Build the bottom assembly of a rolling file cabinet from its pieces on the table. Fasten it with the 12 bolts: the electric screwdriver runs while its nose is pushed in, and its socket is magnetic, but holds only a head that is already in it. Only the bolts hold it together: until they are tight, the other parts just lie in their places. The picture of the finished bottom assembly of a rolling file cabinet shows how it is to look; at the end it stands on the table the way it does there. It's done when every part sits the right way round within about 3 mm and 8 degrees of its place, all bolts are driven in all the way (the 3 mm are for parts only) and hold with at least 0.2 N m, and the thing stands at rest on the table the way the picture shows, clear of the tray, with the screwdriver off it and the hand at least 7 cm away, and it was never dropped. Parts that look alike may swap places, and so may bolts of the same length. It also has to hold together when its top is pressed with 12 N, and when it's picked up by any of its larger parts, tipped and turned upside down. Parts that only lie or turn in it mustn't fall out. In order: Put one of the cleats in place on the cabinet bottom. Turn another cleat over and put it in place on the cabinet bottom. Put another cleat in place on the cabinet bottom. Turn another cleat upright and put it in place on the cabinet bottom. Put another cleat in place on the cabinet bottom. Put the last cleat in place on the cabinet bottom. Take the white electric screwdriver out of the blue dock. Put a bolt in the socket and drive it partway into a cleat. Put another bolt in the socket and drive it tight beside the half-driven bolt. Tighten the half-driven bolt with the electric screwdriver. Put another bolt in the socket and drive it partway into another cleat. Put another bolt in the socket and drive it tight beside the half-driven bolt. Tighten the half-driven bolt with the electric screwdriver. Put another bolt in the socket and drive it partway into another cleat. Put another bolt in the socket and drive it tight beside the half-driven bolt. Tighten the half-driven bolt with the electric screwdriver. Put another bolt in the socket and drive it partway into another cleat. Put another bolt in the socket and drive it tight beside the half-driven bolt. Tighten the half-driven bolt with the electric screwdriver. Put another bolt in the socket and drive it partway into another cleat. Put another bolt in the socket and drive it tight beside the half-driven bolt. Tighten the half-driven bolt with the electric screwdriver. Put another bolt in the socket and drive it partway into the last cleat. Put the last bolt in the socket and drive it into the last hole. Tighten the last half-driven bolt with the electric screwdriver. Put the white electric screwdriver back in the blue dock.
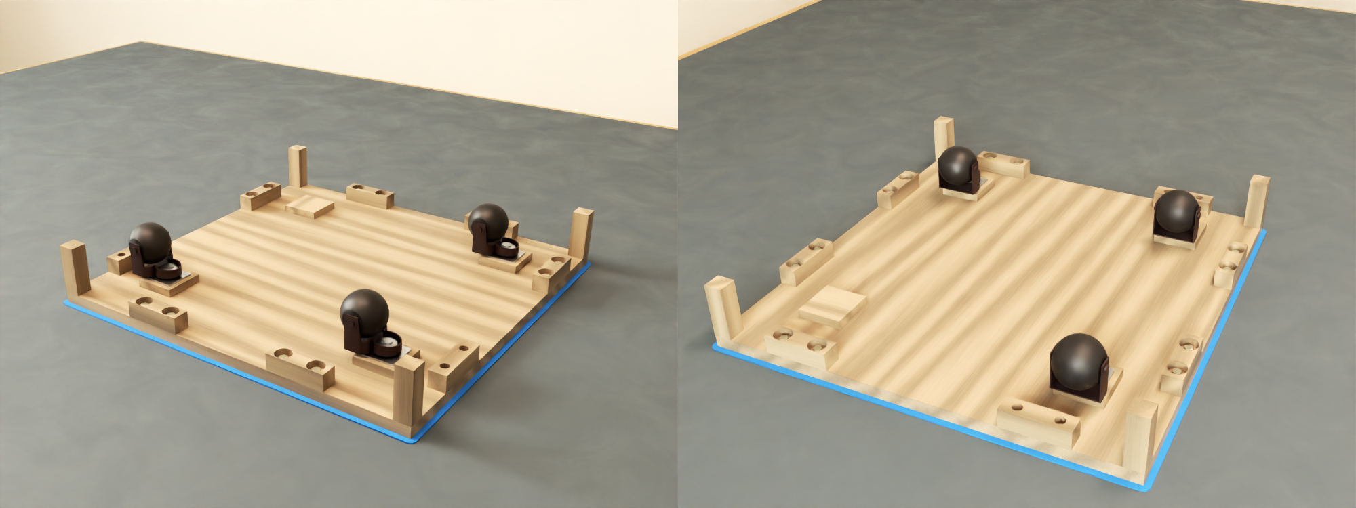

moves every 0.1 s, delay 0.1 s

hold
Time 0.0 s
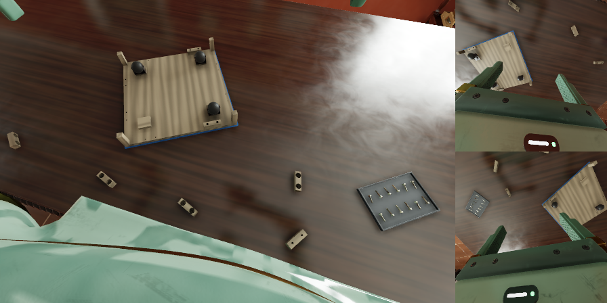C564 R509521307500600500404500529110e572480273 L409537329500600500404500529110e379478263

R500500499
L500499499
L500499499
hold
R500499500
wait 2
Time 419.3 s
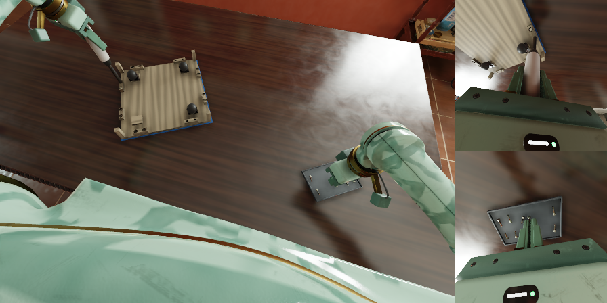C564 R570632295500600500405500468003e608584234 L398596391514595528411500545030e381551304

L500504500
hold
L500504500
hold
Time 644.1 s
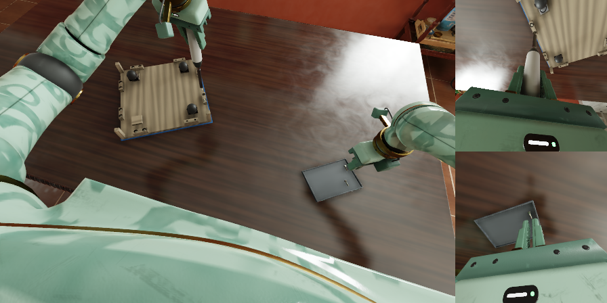C564 R586628305499600501598500520007e621561242 L474584376514595527411500545030e415563321

hold
hold
hold
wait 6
R500500499
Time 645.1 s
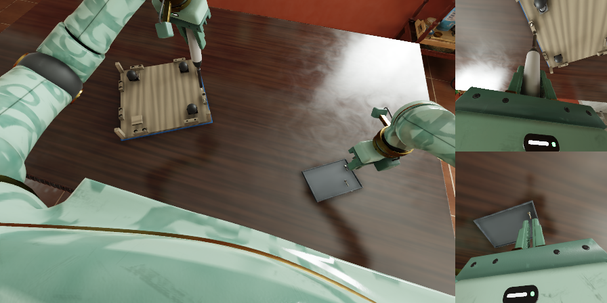C564 R586628305500600501598500520007e621561243 L474584376514595528411500545030e415563321

R500506499500497500500
R499513500499492500500
R499515500499492500500
R499512500500495500500
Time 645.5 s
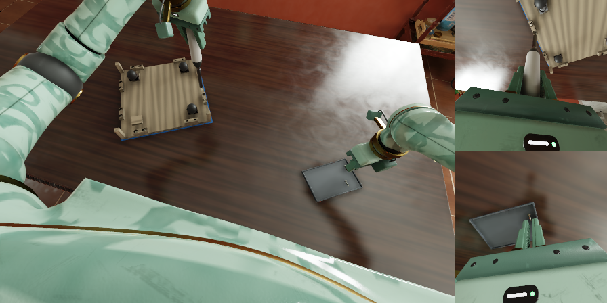C564 R586632306500600500596500527007e620562243 L474584376514595528411500545030e415563321

R500509500501497500500
R500508499
R500505499
R500504499499500500497
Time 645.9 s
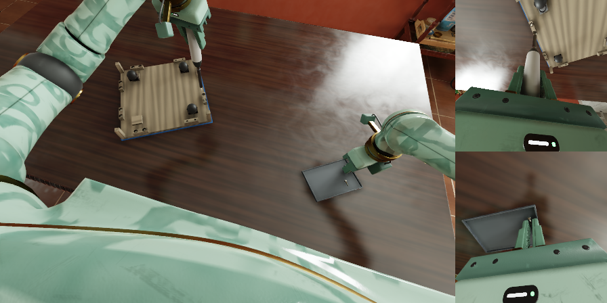C564 R586635306500600501595500531007e619564243 L474584377514595528411500545030e415563322

hold
hold
L500499500
hold
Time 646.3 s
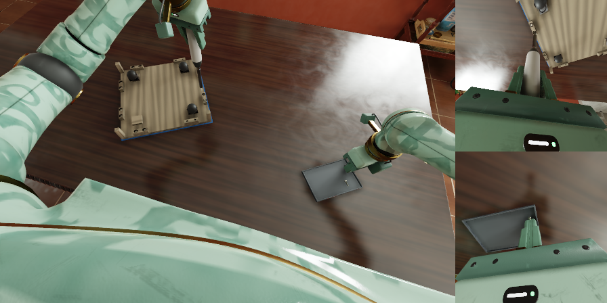C564 R586635306500600500595500531000e619564244 L474584377514595528411500545030e415563322

hold
hold
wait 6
R500497497
R500488495500499500509
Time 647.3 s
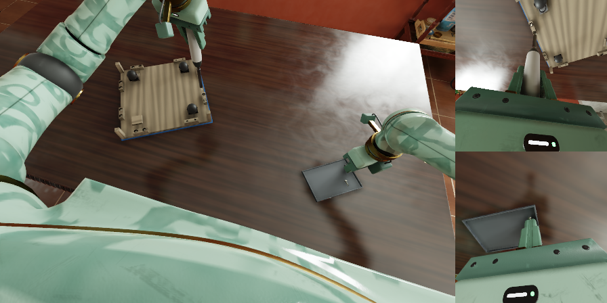C564 R586635306500600500595500531000e619564243 L474584377514595528411500545030e415563322

R499482486500498500500
R497483474500496500500
R496489472500496500500
R496496478500497500500
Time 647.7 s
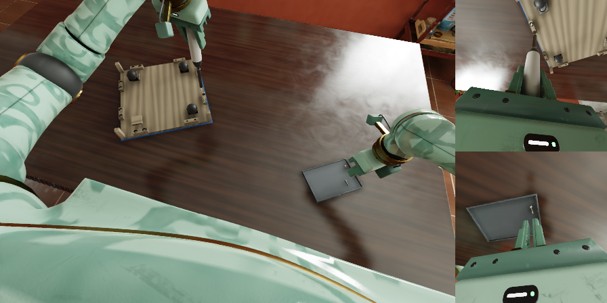C564 R585629300500600501594500534008e622560239 L474584377514595528411500545030e415563321

R498500487499498500500
hold
hold
hold
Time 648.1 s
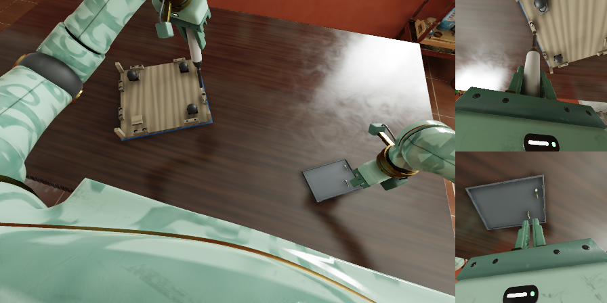C564 R584628294500600500593500537008e624559235 L474584376514595528411500545030e415563321

hold
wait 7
R499506500
R498513500
R498515499501501500500
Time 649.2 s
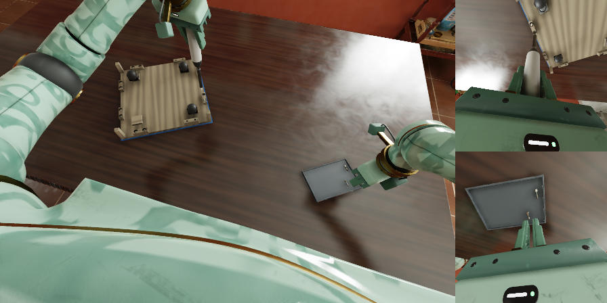C564 R584629294500600500593500537008e624559235 L474584377514595528411500545030e415563321

R499512499
R498509499
R498507500
R499505500
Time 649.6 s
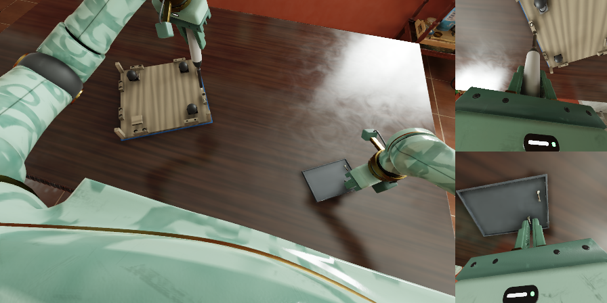C564 R584635294500600501593500536008e622562235 L474584377514595528411500545030e415563321

R500502499
R500501499
hold
R500501499500500500497
hold
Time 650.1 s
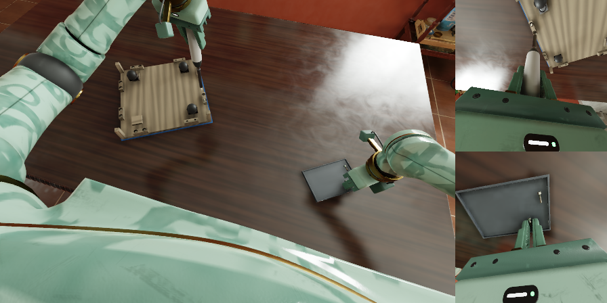C564 R583636294500600501593500536008e622563235 L474584377514595528411500545030e415563321

hold
R500501500500500500497
hold
hold
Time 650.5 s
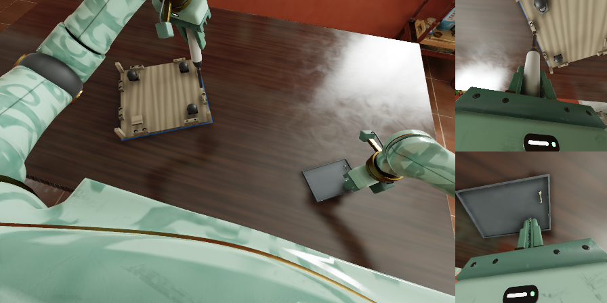C564 R583636294500600501593500536002e622563235 L474584377514595528411500545030e415563322

R500501499500500500504
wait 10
R500500499500500500509
R500496500
R500492500
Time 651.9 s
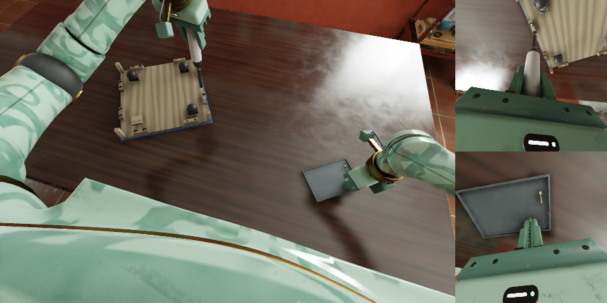C564 R583636294500600501593500536002e622563235 L474584376514595528411500545030e415563321

R500489500500500500509
R499491499
R500494500
R500498500
